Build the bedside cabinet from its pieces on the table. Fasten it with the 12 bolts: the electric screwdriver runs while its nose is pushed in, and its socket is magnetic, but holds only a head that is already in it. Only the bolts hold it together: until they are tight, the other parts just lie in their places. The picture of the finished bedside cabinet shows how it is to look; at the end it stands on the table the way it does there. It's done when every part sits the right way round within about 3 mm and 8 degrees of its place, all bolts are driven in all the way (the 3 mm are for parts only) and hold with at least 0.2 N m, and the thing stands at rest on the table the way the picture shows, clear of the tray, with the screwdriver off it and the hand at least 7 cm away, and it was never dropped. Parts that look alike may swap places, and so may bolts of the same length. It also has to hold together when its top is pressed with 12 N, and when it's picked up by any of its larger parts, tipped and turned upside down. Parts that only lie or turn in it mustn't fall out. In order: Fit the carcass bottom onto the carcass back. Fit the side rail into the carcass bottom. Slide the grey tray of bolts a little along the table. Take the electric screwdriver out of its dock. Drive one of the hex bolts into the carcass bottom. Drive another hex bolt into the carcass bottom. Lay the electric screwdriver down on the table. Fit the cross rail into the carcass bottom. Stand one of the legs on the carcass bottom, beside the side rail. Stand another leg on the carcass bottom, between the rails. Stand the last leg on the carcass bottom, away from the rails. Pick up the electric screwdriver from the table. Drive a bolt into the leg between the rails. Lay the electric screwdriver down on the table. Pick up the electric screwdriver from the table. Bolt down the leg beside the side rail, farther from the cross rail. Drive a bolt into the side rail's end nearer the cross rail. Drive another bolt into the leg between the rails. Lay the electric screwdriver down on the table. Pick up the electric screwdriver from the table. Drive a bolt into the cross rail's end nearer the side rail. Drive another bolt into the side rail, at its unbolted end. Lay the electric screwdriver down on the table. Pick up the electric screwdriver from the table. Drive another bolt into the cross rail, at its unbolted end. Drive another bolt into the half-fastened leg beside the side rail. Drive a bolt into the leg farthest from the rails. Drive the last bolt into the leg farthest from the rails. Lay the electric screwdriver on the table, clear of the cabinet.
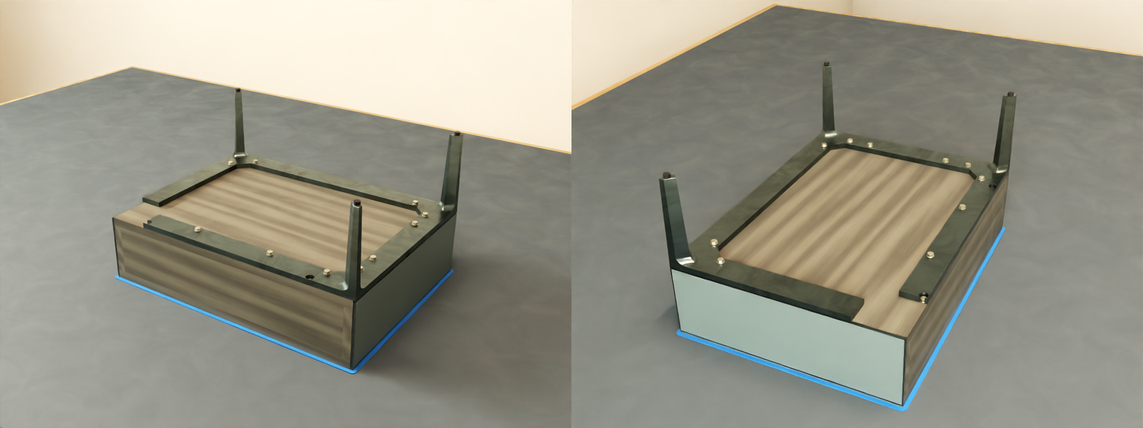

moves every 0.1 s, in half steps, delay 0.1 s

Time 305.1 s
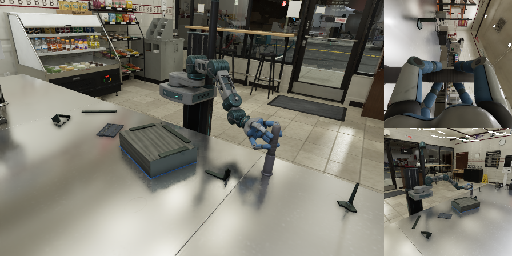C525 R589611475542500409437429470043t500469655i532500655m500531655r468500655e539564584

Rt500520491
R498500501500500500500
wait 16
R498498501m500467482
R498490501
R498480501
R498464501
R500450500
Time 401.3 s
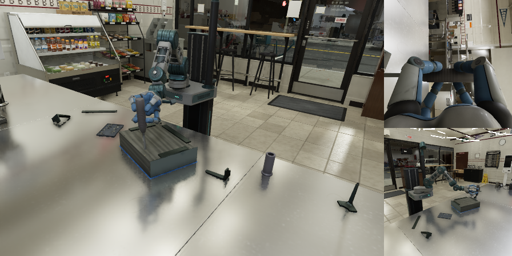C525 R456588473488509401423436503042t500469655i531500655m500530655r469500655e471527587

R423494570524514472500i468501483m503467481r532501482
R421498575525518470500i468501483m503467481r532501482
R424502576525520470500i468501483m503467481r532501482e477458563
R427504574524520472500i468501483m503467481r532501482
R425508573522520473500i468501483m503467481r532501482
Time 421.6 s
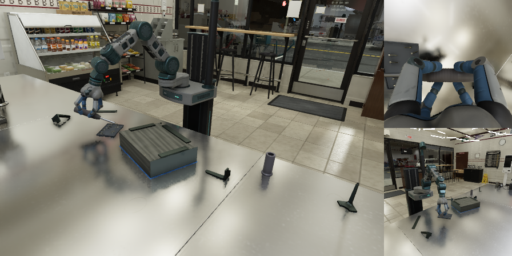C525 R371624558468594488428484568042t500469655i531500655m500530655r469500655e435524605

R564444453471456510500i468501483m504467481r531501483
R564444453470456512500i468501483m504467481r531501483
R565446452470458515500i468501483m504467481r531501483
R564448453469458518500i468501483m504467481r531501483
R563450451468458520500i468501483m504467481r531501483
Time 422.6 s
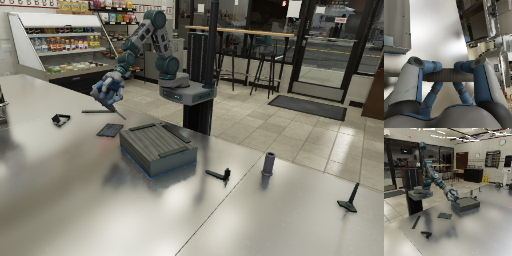C525 R404596529474555421405471511042t500469655i531500655m500530655r469500655e451510621

R563452451467472532500i468501483m504467481r531501483
R565450450465474533500i468501483m504467481r531501483
R565450447463476534500i468501483m504467481r531501483
R556456450465478533500i468501483m504467481r531501483
R548470458470482529500i468501483m504467481r531501483
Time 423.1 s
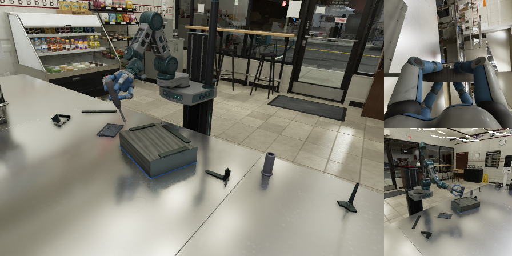C525 R423581513486517403419441501042t500469655i531500655m500530655r469500655e445513614

R540486469474488524500i468501483m504467481r531501483
R530504479481492516500i468501483m504467481r531501483
R518518487487494511500i468501483m504467481r531501483
R508528494i468501483m504467481r531501483
R504530498i468501483m504467481r531501483
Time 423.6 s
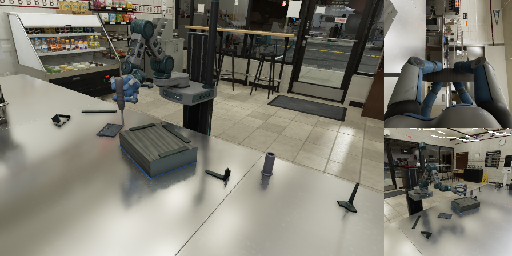C525 R430583508491501400428431506042t500469655i531500655m500530655r469500655e435524603

R504522500i468501483m504467481r531501483
R503512501i468501483m504467481r531501483
Ri468501483m504467481r531501483
Ri468501483m504467481r531501483
Ri468501483m504467481r531501483
Ri468501483m504467481r531501483
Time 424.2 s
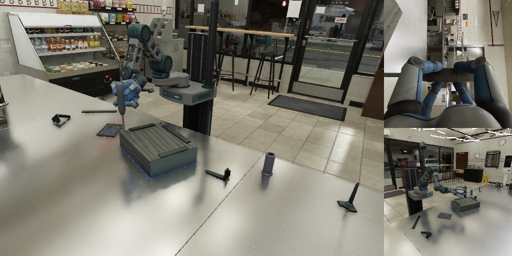C525 R430586508491501400428431506042t500469655i531500655m500530655r469500655e433527601

Ri468501483m504467481r531501483
Ri468501483m504467481r531501483
Ri468501483m504467481r531501483
Ri468501483m504467481r531501483
Ri468501483m504467481r531501483
Ri468501483m504467481r531501483
Ri468501483m504467481r531501483
R500502504i468501483m504467481r531501483
R500504509i468501483m504467481r531501483
R501506511i468501483m504467481r531501483e488512495
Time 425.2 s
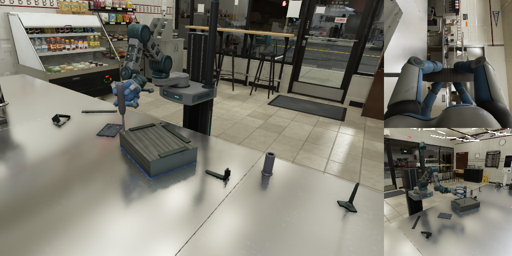C525 R430587508491501400428431506042t500469655i531500655m500530655r469500655e432528601

R501506506i468501483m504467481r531501483
R501508502i468501483m504467481r531501483
R498506501i468501483m504467481r531501483
R498506501i468501483m504467481r531501483
R500506500i468501483m504467481r531501483
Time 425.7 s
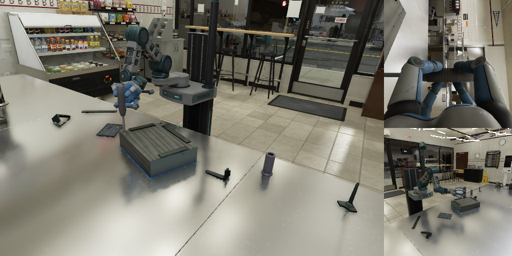C525 R430588509491501400428431506042t500469655i531500655m500530655r469500655e431530600

R501506502i468501483m504467481r531501483
R500506500i468501483m504467481r531501483
R500510500i468501483m504467481r531501483
R500498500i468501483m504467481r531501483
Ri468501483m504467481r531501483
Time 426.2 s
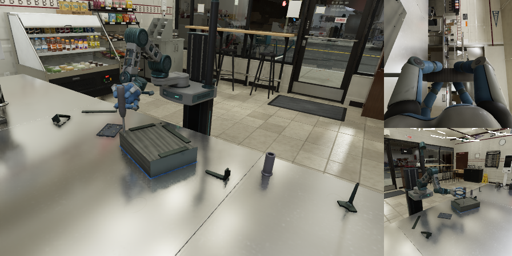C525 R430590509491501400428431506042t500469655i531500655m500530655r470500655e430532599

Ri468501483m504467481r531501483
Ri468501483m504467481r531501483
Ri468501483m504467481r531501483
Ri468501483m504467481r531501483
Ri468501483m504467481r531501483
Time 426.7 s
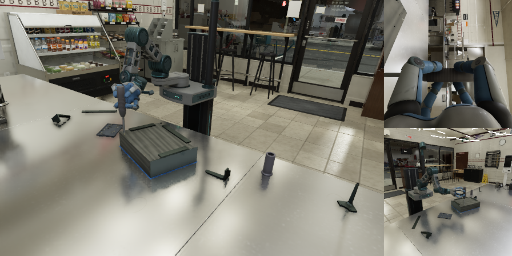C525 R430589509491501400428431506042t500469655i531500655m500530655r469500655e430531600

R502502499i468501483m504467481r531501483
R501504497i468501483m504467481r531501483
R503504496i468501483m504467481r531501483
R504504498i468501483m504467481r531501483
R503504501i468501483m504467481r531501483
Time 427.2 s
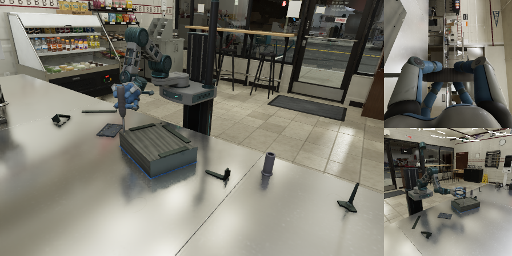C525 R431589509491501400428430506042t500469655i531500655m500530655r469500655e430531599

R501504502i468501483m504467481r531501483
R498504501m504467481
Rm504467481
R499504498m504467481
R499504498m504467481
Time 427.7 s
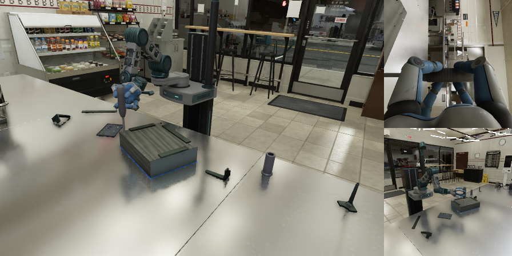C525 R430590509491501400428431506042t500469655i531500655m500530655r470500655e430532599

R498506496m504467481
R500504496m504467481
R503504496m504467481
R505504497m504467481
R504498500m504467481
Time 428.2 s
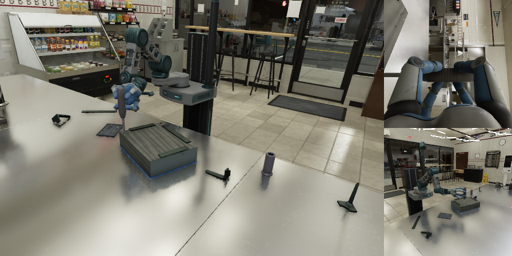C525 R431591508491501400428431505042t500469655i531500655m500530655r469500655e430532598

R504500504m504467481
R503502505m504467481
R500504504m504467481
R498506501m504467481
R497506499m504467481
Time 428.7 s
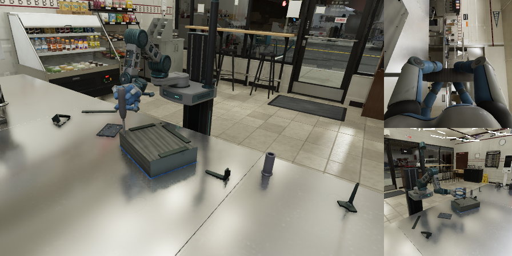C525 R431591509491501400428430506042t500469655i531500655m500530655r469500655e430533598

Rm504467481
Rm504467481
Rm504467481
Rm504467481
Rm504467481e506490513
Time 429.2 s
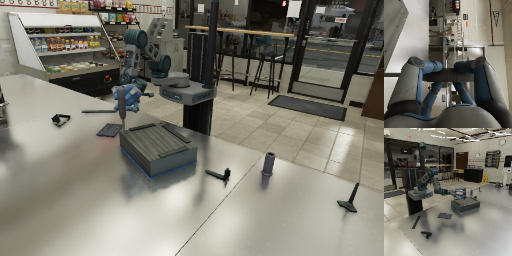C525 R431592509491501400428430506042t500469655i531500655m500530655r469500655e429534598

Rm504467481
R499504503m504467481
R500506500m504467481
R500506500m504467481
Rm504467481
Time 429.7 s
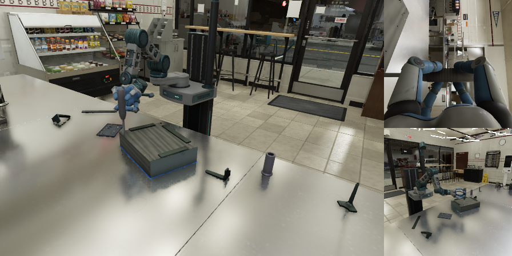C525 R431592509491501400428431506042t500469655i531500655m500530655r470500655e430533599

R500506500m504467481
Rm504467481
Rm504467481
R500506500m504467481
Rm504467481
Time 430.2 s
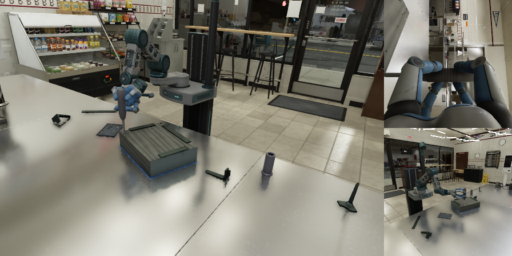C525 R430592509491501400428431506042t500469655i531500655m500530655r470500655e430533599

Rm504467481
R502506499m504467481
Rm504467481r530500483
R500506500m504467481
R501506502m504467481
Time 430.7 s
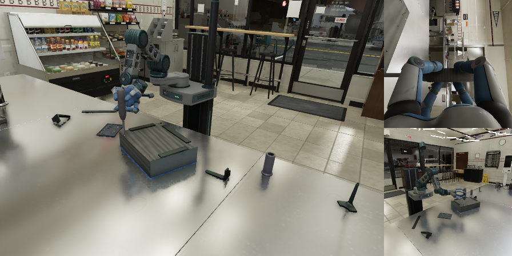C525 R430593509491501400428431506042t500469655i531500655m500530655r470500655e430534599

Rm504467481
R500508500m504467481
Rm504467481
Rm504467481
Rm504467481
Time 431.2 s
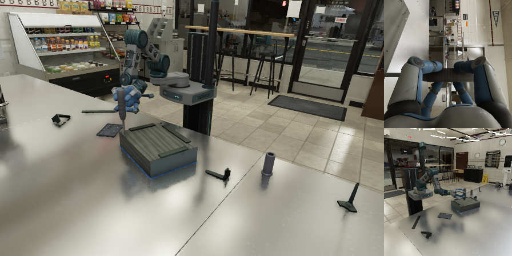C525 R430593509491500400428431506042t500469655i531500655m500530655r470500655e429534599

Rm504467481
R502508499m504467481
Rm504467481
Rm504467481
Rm504467481
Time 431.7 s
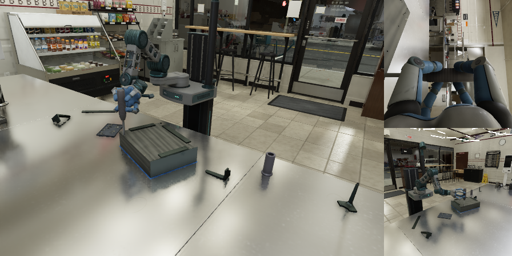C525 R430593509491500400428431506042t500469655i531500655m500530655r470500655e429534599

R501508502m504467481
Rm504467481
R500506500m504467481
Rm504467481
R500508500m504467481
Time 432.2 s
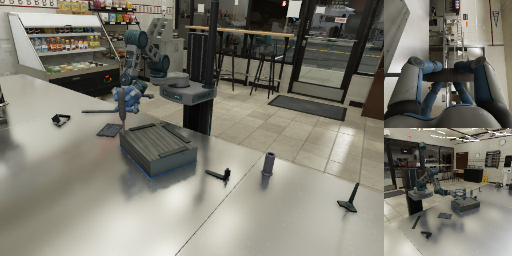C525 R431593509491500400428431506042t500469655i531500655m500530655r470500655e429534599

Rm504467481r530500484
Rm504467481
Rm504467481
Rm505467481
Rt501518493m505467481
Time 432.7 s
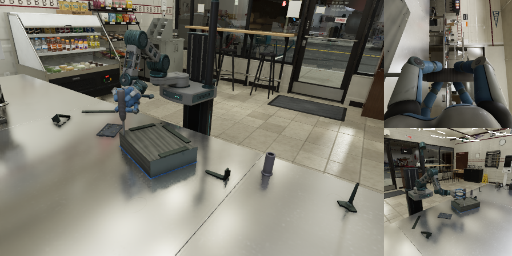C525 R431594509491500400428431506042t500469655i531500655m500530655r470500655e429535599

Rt501518493m505467481
Rt501518493m505467481
R500508500t501518493m505467481
Rm505467481
R500506500m505467481
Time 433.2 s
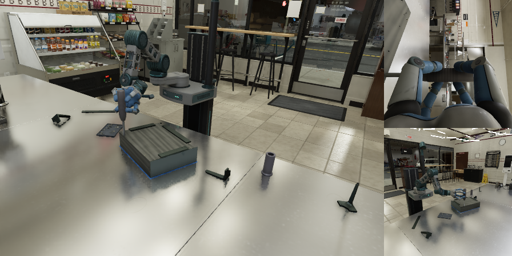C525 R431594509491500400428431506042t500469655i531500655m500530655r470500655e429535599

Rm505467481
Rm505467481
Rm505467481
R500506500t501518492m505467481
Rt501518492m505467481
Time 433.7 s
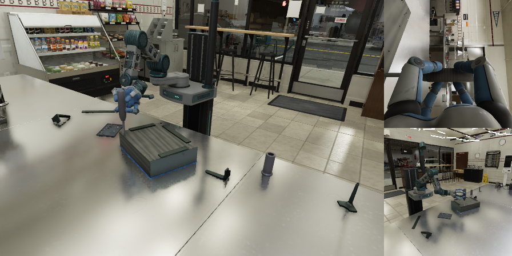C525 R431594509491501400428431506042t500469655i531500655m500530655r470500655e429535599

R500506500t501518492m505467481
Rm505467481
R500508500m505467481
Rm505467481
R498506501t501517493m505467481
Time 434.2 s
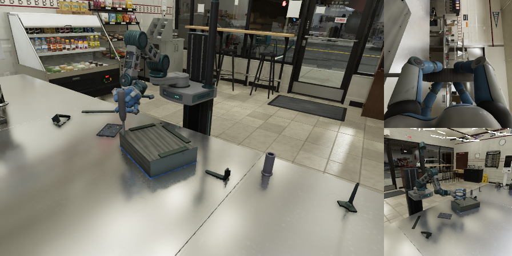C525 R431594509492500400428431506042t500469655i531500655m500530655r469500655e429535599

Rt501518493m505467481
Rt501518493m505467481
R500508500t501518493m505467481
Rm505467481
Rm505467481
Rm505467481
Rm505467481
Rm505467481
Rm505467481
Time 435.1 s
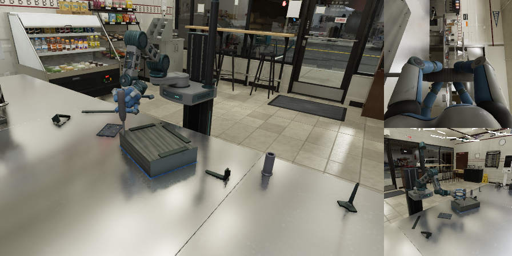C525 R431594509491500400428431506042t500469655i531500655m500530655r469500655e429535599

Rm505467481e517482521
Rm505467481
Rm505467481
Rt501518492m505467481
Rt501518492m505467481
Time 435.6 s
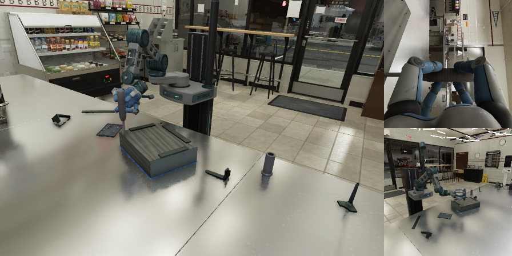C525 R430594509491500400428431506042t500469655i531500655m500530655r469500655e431533601

R500504500t501518492m505467481
R500502500t501518492m505467481
R501500502t501518492m505467481
R499496503m505467481
R500490500t501518492m505467481
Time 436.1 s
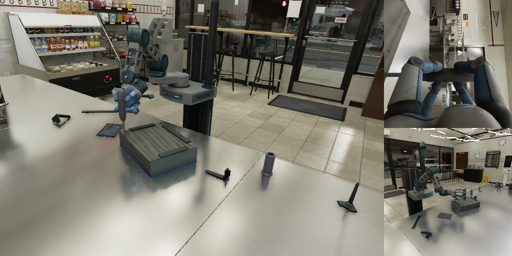C525 R431594509491501400428431506042t500469655i531500655m500530655r469500655e431532602

R500484500t501518492m505467481
R500478500t501518492m505467481
R496478504502500499500t501518492m505467481
R486484512509500496500t501518492m505467481
R473490522517500489500t501518492m505467481
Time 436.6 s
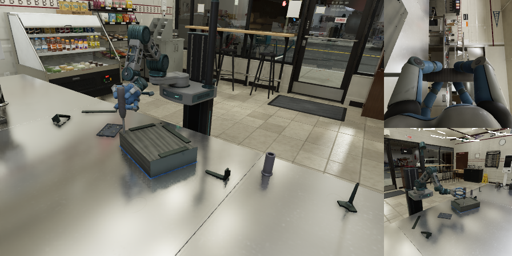C525 R430590510492503400428431504042t500469655i531500655m500530655r469500655e433526605

R460500536523502484500t501518492m505467481
R448512544530504480500t501518492m505467481
R436522552538504477500t501518492m505467481
R429528560541506475500t501518492m505467481
R426530566541510475500t501518492m505467481
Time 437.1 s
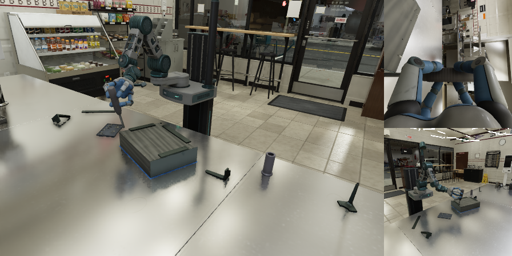C525 R417594521492531405416446489042t500469655i531500655m500530655r469500655e433515620

R429532564541510475500t501518492m505467481
R433534562542512477500t501518492m505467481
R433534562543514479500t501518492m505467481
R435534562543514479500t501518492m505467481
R438534560541516480500t501518492m505467481
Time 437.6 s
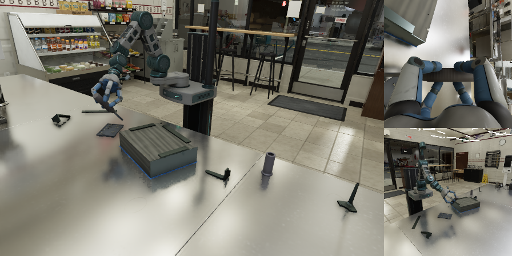C525 R399604539494566425405472484042t500469655i531500655m500530655r469500655e431512629

R439540562542518481500t501518492m505467481
R439546562543518483500t501518492m505467481
R436550561542518486500t501518492m505467481
R434552560540520487500t501518492m505467481
R435554559541520488500t501518492m505467481
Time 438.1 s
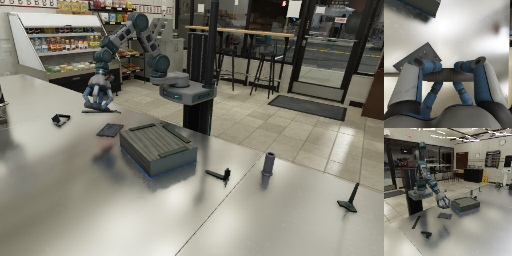C525 R384615555497588453401492492042t500469655i531500655m500530655r469500655e425515627

R438556555540520491500m505467481
R440556550538520492500m505467481
R441554547537520493500m505467481
R448556539531516496500m505467481
R459558529524512499500m505467481
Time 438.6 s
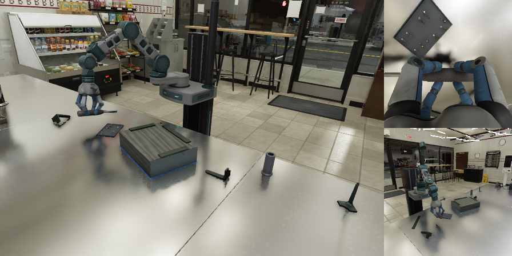C525 R367630571501599487401502511042t500469655i531500655m500530655r469500655e413527619

R472552520518508500500m505467481r529500484
R486542512512504501500m505467481
R494526505m505467481
R498514501i467500482m505467481
R500506500500500500500m505467481
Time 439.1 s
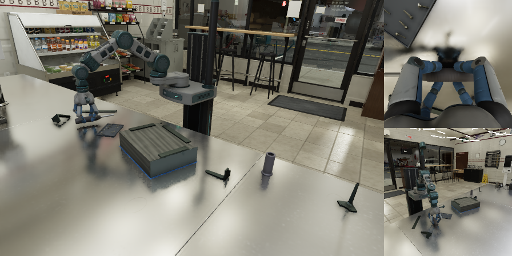C525 R360642577502600501402502518042t500469655i531500655m500530655r469500655e407538614

Rm505467481
Rt501519492m505467481
Rt501519492m505467481
Rt501519492m505467481
Rm505467481
Rt501519492m505467481
Rt501519492m505467481
Rt501519492m505467481
Rt501519492m505467481
R501500502t501519492m505467481
R501502502500502500500t501519492m505467481
R500504500t501519492m505467481
